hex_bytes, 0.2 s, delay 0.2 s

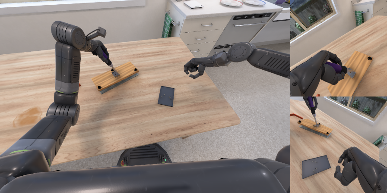R 242 400 388, -27 95 -15, -54 -2 84, 2, tips 17 35 106, 18 59 107, 6 43 74, -10 40 66, -22 39 60. L -220 355 473, 19 98 8, 15 5 -99, 22, tips 18 -28 124, 24 -65 125, 7 -66 125, -10 -43 57, -22 -42 51. Base. Head -3 53. Camera 555, 0 85 53, 100 0 0

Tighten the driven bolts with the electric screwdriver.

800800800800800800FCB8008008008008008008008008008008008008008008007BC8337DD85587780FEBD800800800800800800800800800800800800800800800800800800800800
